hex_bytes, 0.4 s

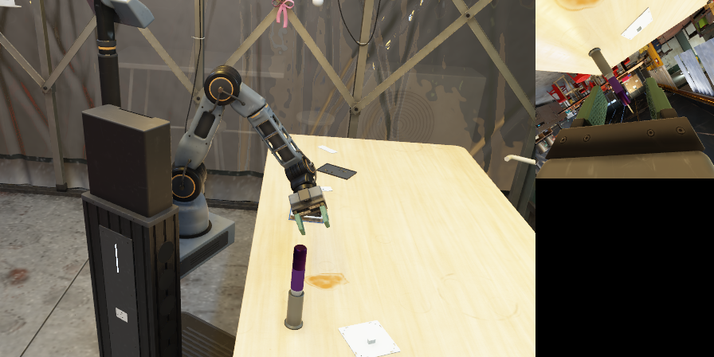R 163 686 1217, 19 49 -85, 92 -40 -2, 60. Base. Camera 1613, 2 41 91, 100 -5 0

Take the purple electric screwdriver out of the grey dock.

49880A9E6AA0B00CA05C6800800800
